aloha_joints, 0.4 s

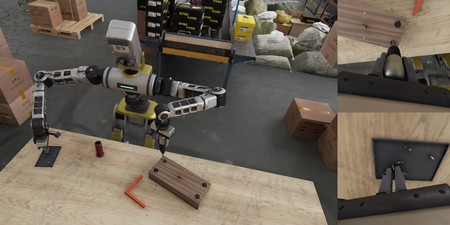R joints 60 77 -84 101 -106 69 -92, 380 -418 20, 3 -6 -100, 87 49 0, 8. L joints 126 65 -117 129 -75 89 38, 326 259 228, -3 6 -100, -37 -93 -4, 36. Torso joints 385. Base. Camera 1074 384 1077, -75 -11 -65, -20 98 7
[2.196, 1.135, -2.050, 2.246, -1.317, 1.559, 0.658, 0.32, 1.047, 1.342, -1.468, 1.771, -1.853, 1.199, -1.597, 0.07, 0.385, 0.000, 0.000, 0.000]

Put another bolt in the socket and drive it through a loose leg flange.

[2.142, 0.835, -2.073, 2.107, -1.251, 1.602, 0.758, 0.23, 1.039, 1.336, -1.473, 1.762, -1.858, 1.187, -1.597, 0.03, 0.384, 0.000, 0.000, 0.000]
